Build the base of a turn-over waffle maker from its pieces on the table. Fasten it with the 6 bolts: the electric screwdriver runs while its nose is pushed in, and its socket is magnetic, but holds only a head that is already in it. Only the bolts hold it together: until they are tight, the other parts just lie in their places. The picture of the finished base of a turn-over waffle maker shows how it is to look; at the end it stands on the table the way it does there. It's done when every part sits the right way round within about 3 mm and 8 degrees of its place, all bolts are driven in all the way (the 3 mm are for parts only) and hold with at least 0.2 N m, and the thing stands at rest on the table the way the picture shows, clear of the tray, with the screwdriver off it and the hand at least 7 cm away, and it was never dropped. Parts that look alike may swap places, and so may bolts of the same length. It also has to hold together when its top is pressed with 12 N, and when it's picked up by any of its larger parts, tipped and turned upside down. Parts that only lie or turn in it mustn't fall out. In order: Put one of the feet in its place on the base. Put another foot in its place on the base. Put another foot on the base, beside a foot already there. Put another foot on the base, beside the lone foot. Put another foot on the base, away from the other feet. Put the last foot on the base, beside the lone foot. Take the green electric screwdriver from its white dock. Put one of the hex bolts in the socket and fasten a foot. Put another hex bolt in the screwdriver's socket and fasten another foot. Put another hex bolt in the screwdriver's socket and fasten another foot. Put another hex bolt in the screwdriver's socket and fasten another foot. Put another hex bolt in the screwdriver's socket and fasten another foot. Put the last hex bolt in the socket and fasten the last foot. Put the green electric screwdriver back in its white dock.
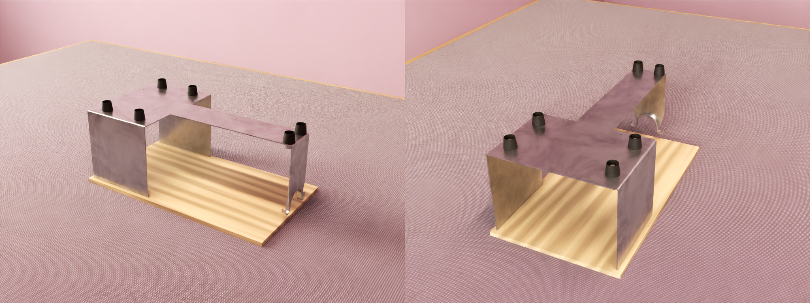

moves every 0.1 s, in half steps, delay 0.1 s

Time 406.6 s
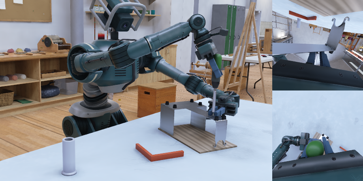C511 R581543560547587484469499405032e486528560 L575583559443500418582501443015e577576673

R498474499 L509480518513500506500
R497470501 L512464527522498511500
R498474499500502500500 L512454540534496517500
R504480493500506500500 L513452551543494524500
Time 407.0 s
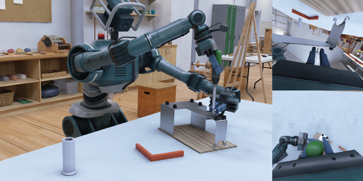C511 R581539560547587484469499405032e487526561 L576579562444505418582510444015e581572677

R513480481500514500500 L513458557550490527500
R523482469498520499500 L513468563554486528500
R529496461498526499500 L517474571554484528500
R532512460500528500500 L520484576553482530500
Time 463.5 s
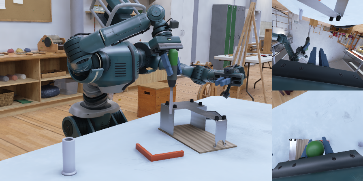C511 R532537524532586461423500436032e445524545 L581553567443501418582502443011e586563681

R402500460502516501500 L510454514
R400502457500516500500 L507470511
R404504454500518500500e428512508 L504484506
R405504454499518502500
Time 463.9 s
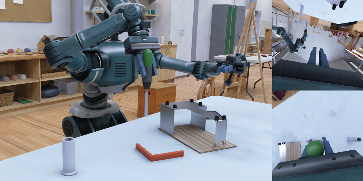C511 R510538514527586457416500446032e428528545 L583542571443501418582502443011e587557683

R403504456499518502500
R400504457500518500500
R399504461500518500500
R399504463499518502500
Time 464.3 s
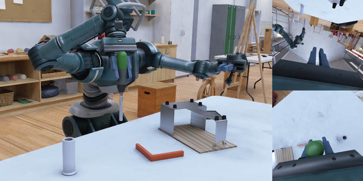C511 R489539504521586454409500458032e414532547 L583541571443501418582502443011e587557683

R399504463499518502500
R397506460500518500500
R402514460500516500500
R409522462500516500500
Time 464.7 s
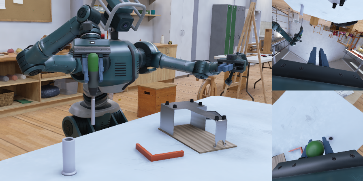C511 R469540496515586452405499469032e402536552 L583541571443501418582502443011e587557683

R431536473500512500500
R454548485500508500500
R477558493
R493562496500502500500
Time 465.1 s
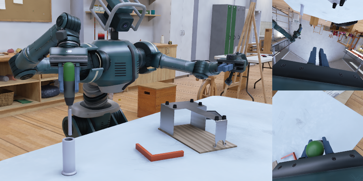C511 R451548489510586451402499479032e394541557 L583541571443501418582502443011e587557683

R500564500
R501566503
R499562502
R500558500
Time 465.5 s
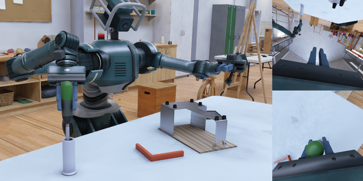C511 R450562488509586451402499480032e389544560 L583541571443501418582502443011e587557683

R500544500
R501528503
R501512503 L499500502
hold
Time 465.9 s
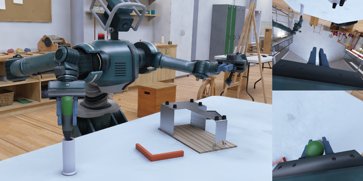C511 R450573488509586451402499480032e387545562 L583541571443501418582502443011e587557683

hold
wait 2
R500498500
R502502501
R501508503
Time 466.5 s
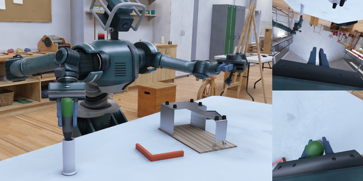C511 R450573488510586451402499480032e387545562 L583541571443501418582502443011e587557683

R501508503
R499506502
R499504502
R499504502
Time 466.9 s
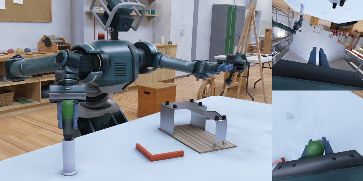C511 R451575488510587451402499480032e387545562 L583541571443501418582502443011e587557683

hold
R500502500499500502526
hold
hold
